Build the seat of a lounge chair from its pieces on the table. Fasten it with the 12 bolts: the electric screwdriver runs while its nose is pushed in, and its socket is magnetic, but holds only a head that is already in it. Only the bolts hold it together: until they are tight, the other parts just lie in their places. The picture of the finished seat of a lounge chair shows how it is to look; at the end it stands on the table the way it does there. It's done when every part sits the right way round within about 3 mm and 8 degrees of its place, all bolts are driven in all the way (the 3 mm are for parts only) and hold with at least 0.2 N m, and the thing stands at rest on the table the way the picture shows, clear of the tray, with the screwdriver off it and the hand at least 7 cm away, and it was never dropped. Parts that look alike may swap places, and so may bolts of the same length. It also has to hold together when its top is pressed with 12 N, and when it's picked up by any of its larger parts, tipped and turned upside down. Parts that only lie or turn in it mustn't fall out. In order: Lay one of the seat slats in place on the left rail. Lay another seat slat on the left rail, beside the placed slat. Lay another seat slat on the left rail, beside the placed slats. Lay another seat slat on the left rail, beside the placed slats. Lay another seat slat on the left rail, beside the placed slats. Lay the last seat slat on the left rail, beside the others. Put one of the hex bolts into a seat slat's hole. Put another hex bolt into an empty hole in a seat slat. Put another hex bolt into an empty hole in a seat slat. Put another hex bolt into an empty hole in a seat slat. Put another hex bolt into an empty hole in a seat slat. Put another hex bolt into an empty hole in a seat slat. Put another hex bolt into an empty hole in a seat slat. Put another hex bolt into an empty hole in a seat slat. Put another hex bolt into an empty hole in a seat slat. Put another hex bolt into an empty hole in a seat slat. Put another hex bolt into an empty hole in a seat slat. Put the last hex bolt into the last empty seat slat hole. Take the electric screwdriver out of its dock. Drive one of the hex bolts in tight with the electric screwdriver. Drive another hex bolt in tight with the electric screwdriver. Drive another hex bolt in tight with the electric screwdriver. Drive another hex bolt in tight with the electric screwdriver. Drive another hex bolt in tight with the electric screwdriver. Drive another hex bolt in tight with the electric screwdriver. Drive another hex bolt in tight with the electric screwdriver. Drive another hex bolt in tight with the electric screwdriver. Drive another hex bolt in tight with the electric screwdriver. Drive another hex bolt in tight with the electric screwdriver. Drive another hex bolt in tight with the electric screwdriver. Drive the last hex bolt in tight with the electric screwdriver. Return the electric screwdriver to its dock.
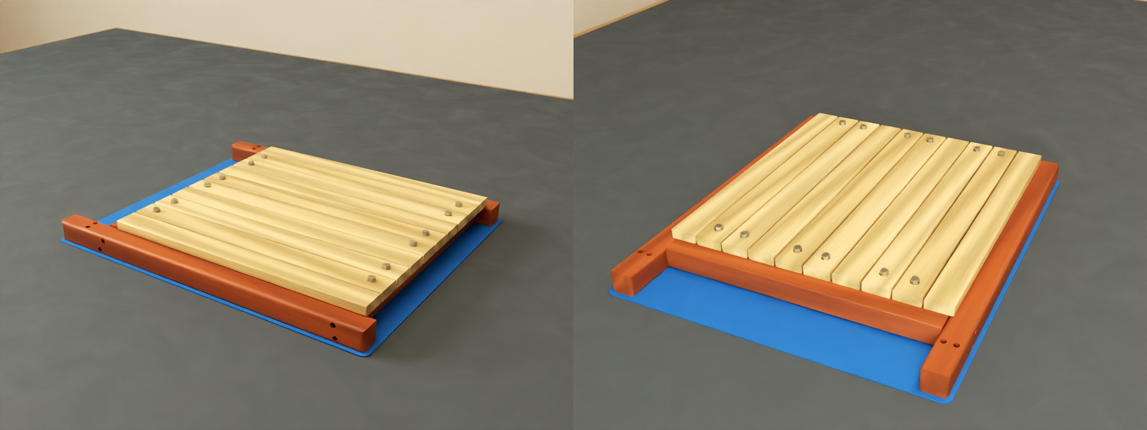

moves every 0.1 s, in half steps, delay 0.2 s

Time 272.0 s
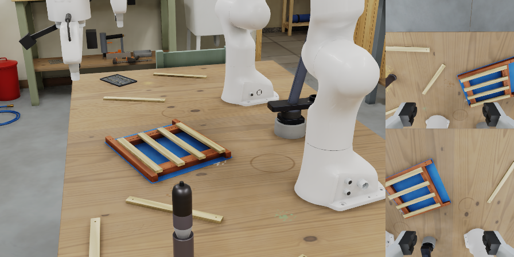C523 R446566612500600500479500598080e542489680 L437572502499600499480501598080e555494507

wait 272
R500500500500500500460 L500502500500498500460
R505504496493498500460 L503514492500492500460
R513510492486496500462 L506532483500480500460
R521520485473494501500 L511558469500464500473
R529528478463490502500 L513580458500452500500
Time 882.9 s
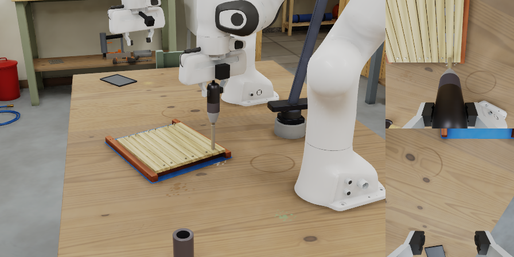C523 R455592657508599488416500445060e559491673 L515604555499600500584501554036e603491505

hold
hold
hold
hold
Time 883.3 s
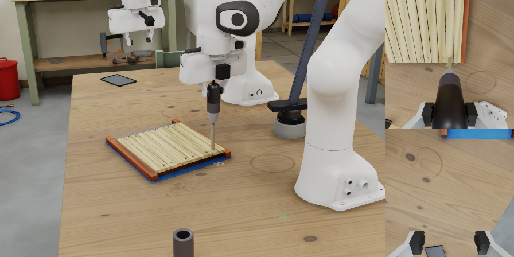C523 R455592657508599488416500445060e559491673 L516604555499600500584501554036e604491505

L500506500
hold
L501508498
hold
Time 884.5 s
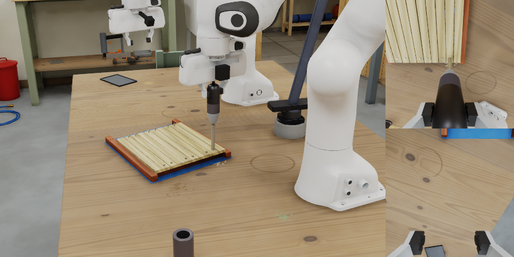C523 R455592657508599488416500445060e559491673 L515605555499600500584501554036e603491505

L503508499
hold
hold
hold
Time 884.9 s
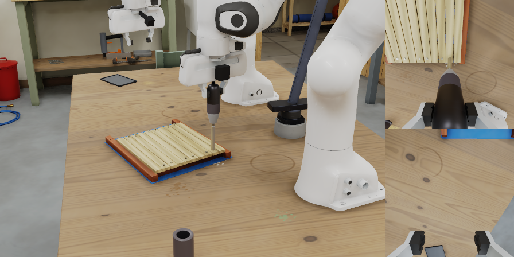C523 R455592657508599488416500445060e559491673 L516605555499600500584501554036e603491505

hold
hold
hold
hold
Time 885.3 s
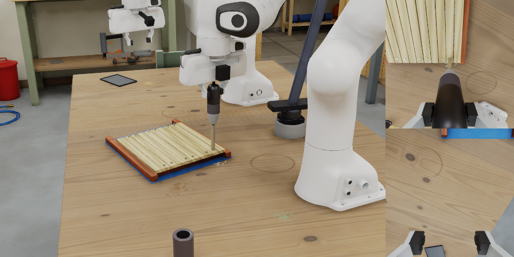C523 R455592657508599488416500445060e559491673 L516605555499600500584501554036e603491505

hold
L500508500
hold
hold
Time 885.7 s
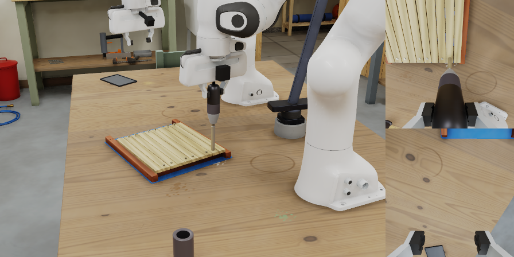C523 R455592657508599488416500445060e559491673 L516605555499600500584501555036e603491505

hold
L503508499
hold
L501506498
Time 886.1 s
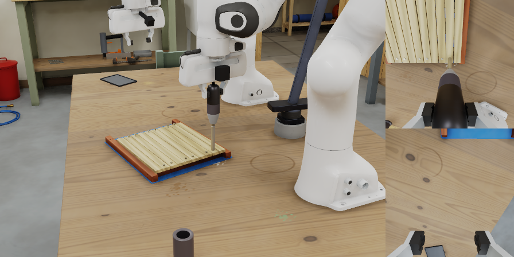C523 R455592657508599488416500445060e559491673 L515605555499600500584501555036e603491505

L501498498
L501486498
L502464501
L497444505
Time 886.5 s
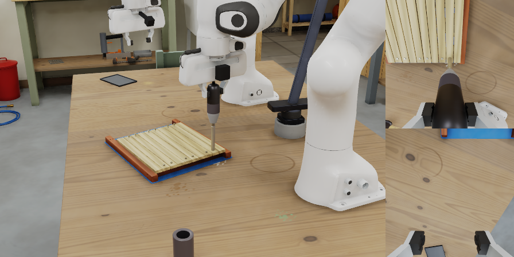C523 R455592657508599488416500445060e559491673 L516604555499600500584501554036e603491505

L481444528
L466462552
L455480573
R500500500 L446488582
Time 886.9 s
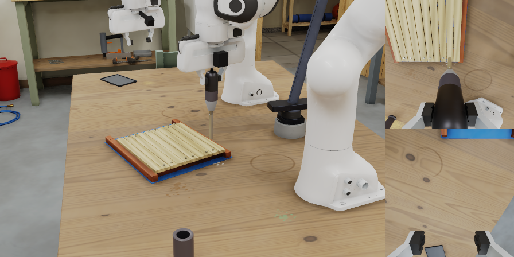C523 R455592657508599488416500445060e559491673 L513595558499600500584501554036e607493503

L445494584
L444496585
L443496587
L445498588
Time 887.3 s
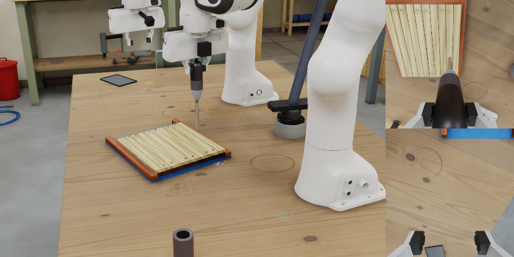C523 R455592657508599488416500445060e559491673 L503593575499600499584501554036e591489511

L445500584
L449502579
L458504561
L472506544
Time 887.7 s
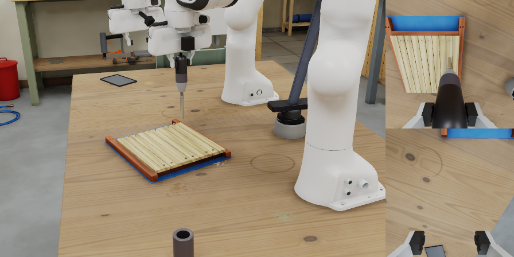C523 R455592657508599488416500445060e559491673 L491594593499600499584501554036e574490520

L485506523
hold
L499498502
hold
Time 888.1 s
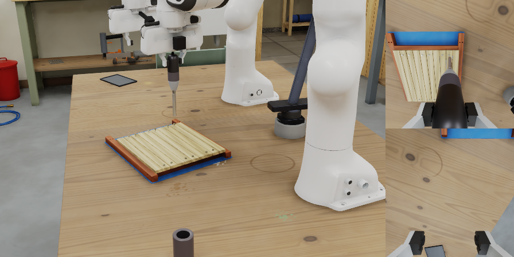C523 R455592657508599488416500445060e559491673 L486595600499600500584501554036e563493525

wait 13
L498500499
L498504499
L498508496
L499508497
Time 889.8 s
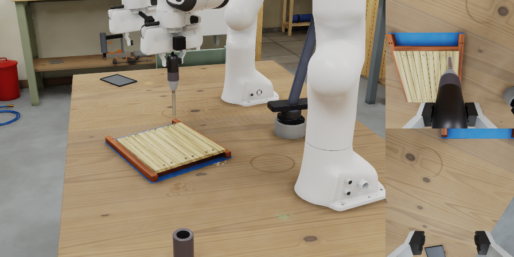C523 R455592657508599488416500445060e559491673 L486596600499600500584501554036e563493525

L499506497
L500506500
L500506500
L500506500
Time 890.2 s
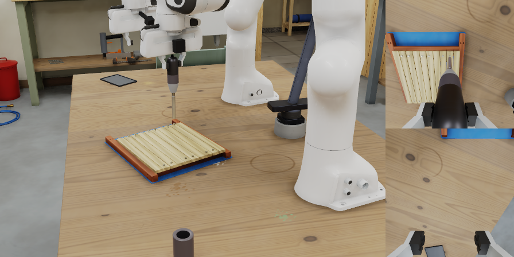C523 R455592657508599488416500445060e559491673 L486597600499600500584501554036e563493525

L500504500
L500504500
L500506500
L500506500
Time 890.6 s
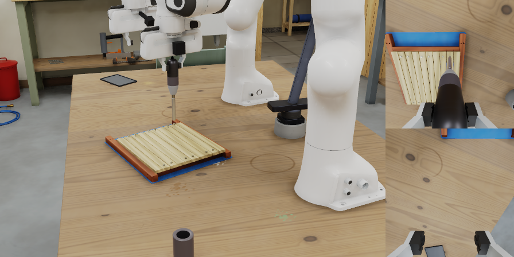C523 R455592657508599488416500445060e559491673 L486599600499600500584501554036e562494525

L500504500
hold
hold
L500500500
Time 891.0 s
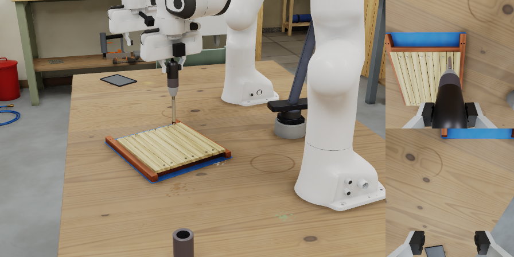C523 R455592657508599488416500445060e559491673 L486600600499600500584501554036e561494526

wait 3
L500500500
hold
L502500501
hold
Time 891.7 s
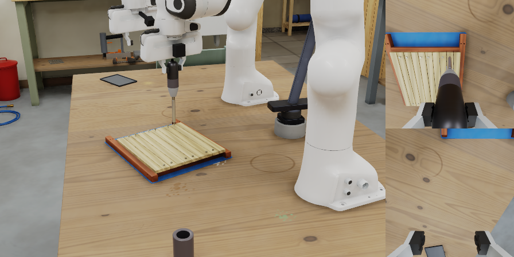C523 R455592657508599488416500445060e559491673 L486601600499600500584501554036e561494526

hold
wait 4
L499502502
L499504502
hold
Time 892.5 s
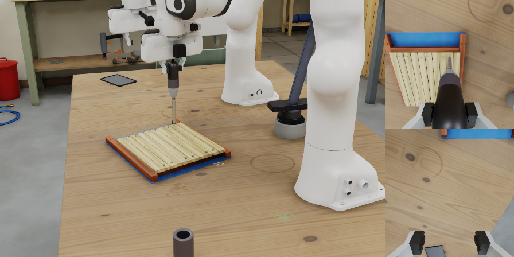C523 R455592657508599488416500445060e559491673 L486601600499600500584501554036e561494526

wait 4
L500500500
L500504500
L500506500
L500506500
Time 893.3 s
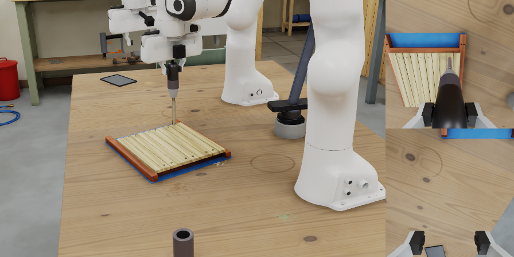C523 R455592657508599488416500445060e559491673 L486602600499600500584501554036e560494526

hold
L501506498
L501506498
hold
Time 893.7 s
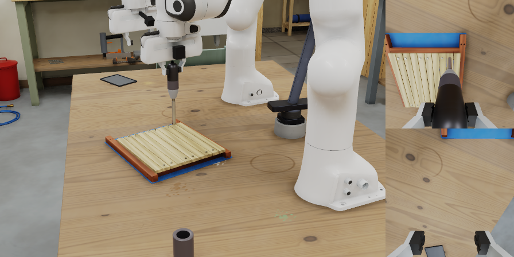C523 R455592657508599488416500445060e559491673 L486602600499600500584501554036e560495526

hold
hold
L501508498
hold
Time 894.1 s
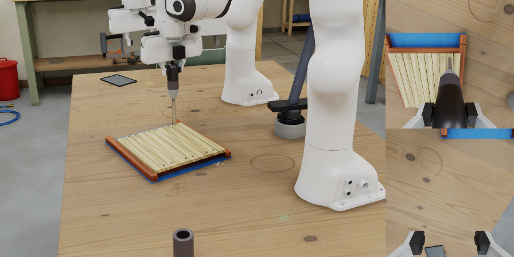C523 R455592657508599488416500445060e559491673 L486602600499600500584501554036e560495526

hold
hold
hold
L500506500
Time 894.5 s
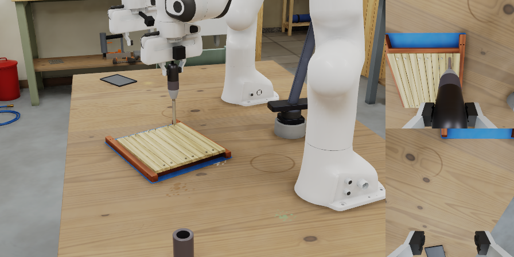C523 R455592657508599488416500445060e559491673 L486603600500600501584500554036e560495526

hold
hold
hold
hold
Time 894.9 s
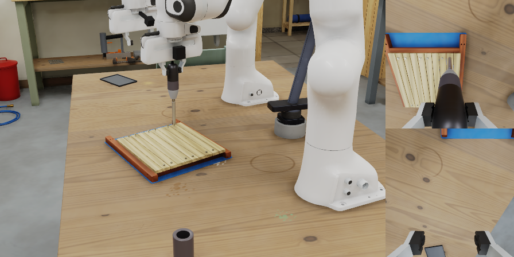C523 R455592657508599488416500445060e559491673 L486603600499600500584501554036e560495526

L500508500
hold
hold
hold
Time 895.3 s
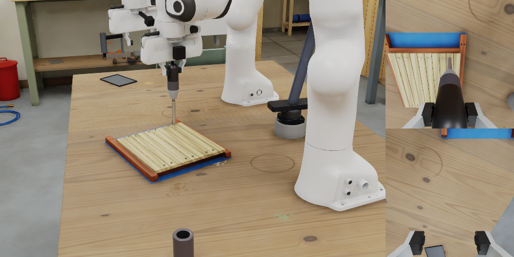C523 R455592657508599488416500445060e559491673 L486603600499600500584501554036e560495526

hold
L501506498
L501508498
hold
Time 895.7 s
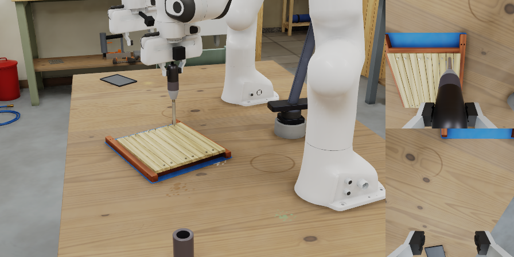C523 R455592657508599488416500445060e559491673 L486603600499600500584501554036e559495527

hold
hold
L500508500
hold
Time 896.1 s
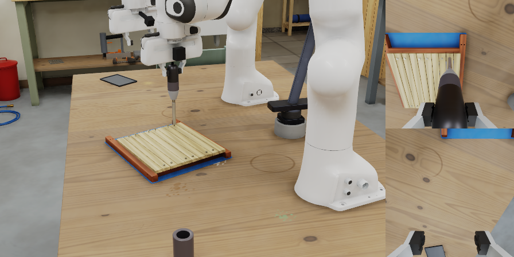C523 R455592657508599488416500445060e559491673 L486603600499600500584501554036e559495527

hold
L501508498
hold
hold
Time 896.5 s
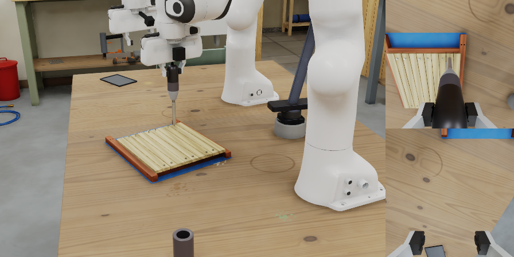C523 R455592657508599488416500445060e559491673 L486603600499600500584501554036e559495527

hold
hold
hold
hold
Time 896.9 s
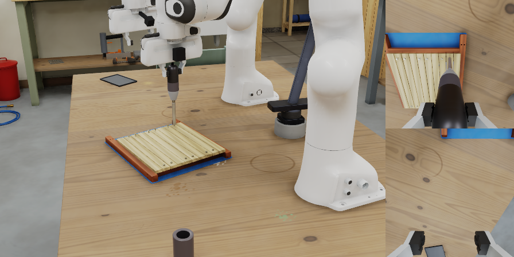C523 R455592657508599488416500445060e559491673 L486604600499600500584501554036e559495527

L500508500
hold
L501510498
hold
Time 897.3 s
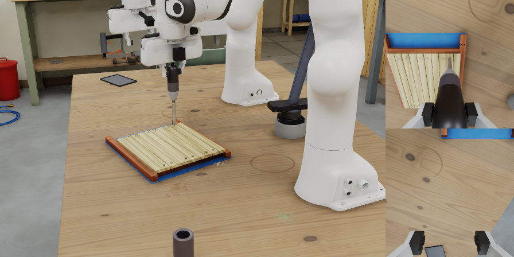C523 R455592657508599488416500445060e559491673 L486604600499600500584501554036e559495527

hold
hold
L500508500
hold
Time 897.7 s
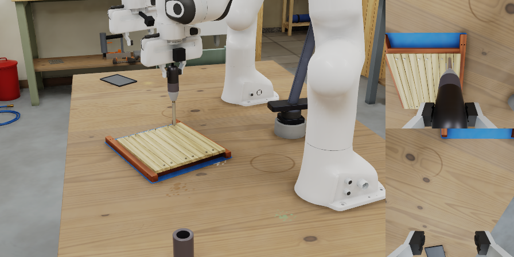C523 R455592657508599488416500445060e559491673 L486604600499600500584501554036e559495527

L500510500
hold
hold
hold
